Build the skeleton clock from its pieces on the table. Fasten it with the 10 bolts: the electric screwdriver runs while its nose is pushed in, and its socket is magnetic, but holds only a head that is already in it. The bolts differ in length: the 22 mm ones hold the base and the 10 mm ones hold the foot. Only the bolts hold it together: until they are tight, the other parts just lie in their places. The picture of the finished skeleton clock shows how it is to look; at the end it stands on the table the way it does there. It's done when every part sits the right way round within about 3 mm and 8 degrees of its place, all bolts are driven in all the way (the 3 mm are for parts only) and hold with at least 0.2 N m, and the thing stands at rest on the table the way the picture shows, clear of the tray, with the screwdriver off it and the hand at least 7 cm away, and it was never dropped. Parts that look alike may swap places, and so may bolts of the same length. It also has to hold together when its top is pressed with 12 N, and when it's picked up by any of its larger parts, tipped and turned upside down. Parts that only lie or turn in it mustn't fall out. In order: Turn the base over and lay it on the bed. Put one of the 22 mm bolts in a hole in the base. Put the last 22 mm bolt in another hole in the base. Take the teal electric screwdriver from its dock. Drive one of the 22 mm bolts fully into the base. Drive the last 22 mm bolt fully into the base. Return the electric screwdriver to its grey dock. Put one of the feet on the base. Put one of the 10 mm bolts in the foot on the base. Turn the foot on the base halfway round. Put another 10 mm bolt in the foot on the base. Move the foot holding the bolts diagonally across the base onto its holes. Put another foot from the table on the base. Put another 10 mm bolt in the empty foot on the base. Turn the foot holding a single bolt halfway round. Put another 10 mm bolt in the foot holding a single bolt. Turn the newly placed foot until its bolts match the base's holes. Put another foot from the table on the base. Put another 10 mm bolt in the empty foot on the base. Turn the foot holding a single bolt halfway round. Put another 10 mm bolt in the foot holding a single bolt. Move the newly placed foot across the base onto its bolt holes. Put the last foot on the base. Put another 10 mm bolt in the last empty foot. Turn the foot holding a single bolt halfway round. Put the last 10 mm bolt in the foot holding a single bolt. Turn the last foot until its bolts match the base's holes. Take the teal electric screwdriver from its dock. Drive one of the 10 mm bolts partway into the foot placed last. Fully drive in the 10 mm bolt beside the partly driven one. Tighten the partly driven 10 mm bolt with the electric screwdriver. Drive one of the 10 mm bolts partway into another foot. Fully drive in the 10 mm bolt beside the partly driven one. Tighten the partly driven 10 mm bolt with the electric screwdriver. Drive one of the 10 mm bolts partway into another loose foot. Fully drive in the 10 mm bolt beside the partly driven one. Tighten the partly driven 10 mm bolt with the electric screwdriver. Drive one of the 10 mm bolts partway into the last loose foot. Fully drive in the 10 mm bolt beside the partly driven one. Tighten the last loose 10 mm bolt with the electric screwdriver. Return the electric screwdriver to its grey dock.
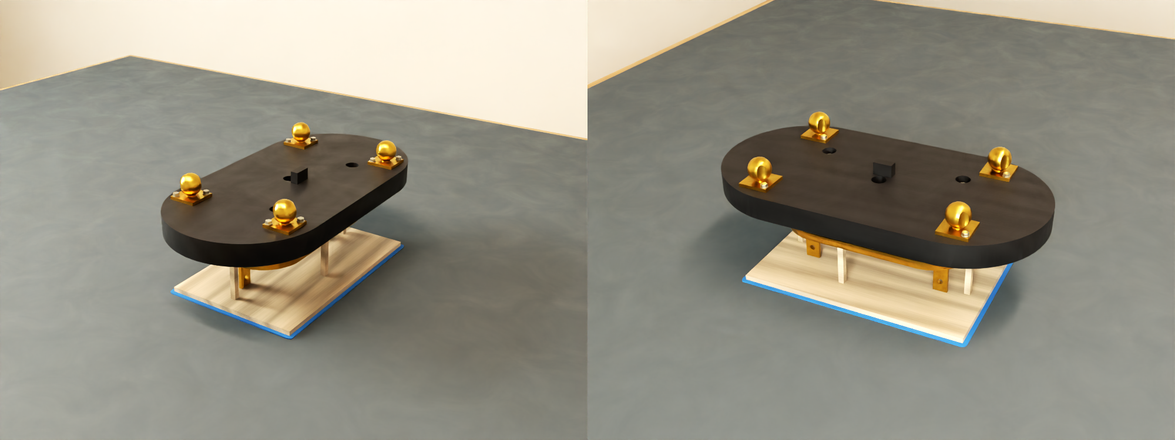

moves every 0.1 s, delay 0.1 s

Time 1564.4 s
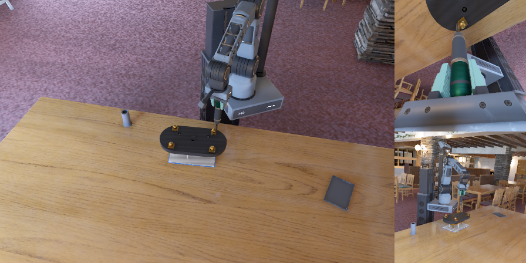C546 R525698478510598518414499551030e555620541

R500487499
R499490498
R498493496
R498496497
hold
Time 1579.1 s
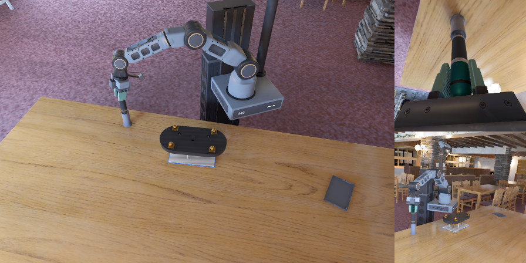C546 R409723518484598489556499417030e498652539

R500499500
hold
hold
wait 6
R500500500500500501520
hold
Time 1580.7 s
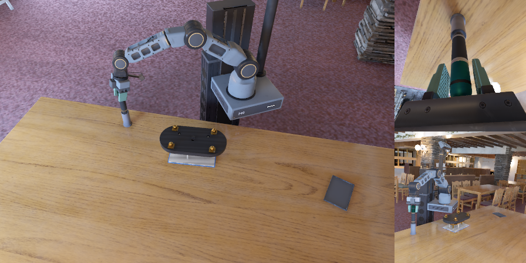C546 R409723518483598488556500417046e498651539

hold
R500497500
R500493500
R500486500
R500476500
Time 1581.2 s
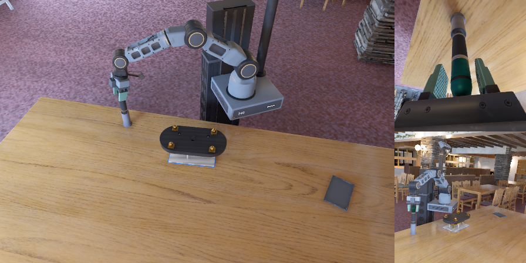C546 R409721518483598489556500417050e498651539

R500469500
R500468500
R500474500
R500483500
R500490500
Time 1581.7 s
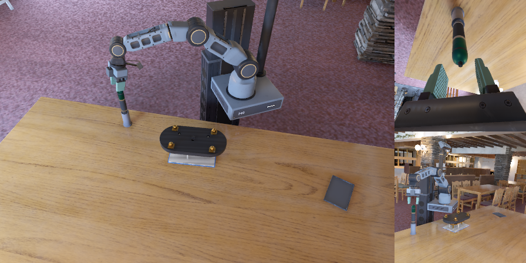C546 R409706518483598489556500417050e501648540

hold
hold
hold
hold
hold
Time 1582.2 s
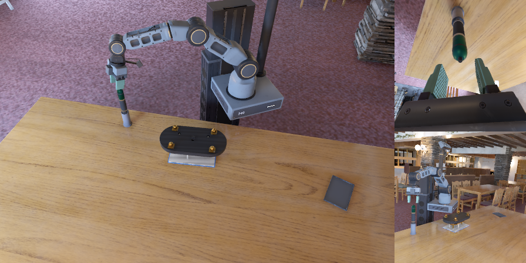C546 R409704518483598489556500417050e501648540

hold
hold
hold
hold
hold
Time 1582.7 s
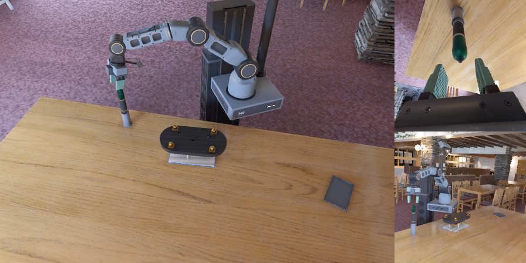C546 R409704518483598489556500417050e501648540

done
